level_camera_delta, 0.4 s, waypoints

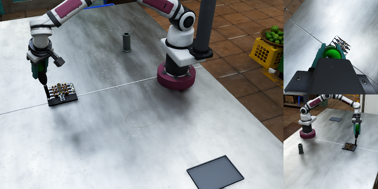R -378 581 839, -32 89 33, 59 -8 80, 31. Camera 728, 0 63 77, 100 0 0

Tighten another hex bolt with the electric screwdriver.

R500500504496500499469
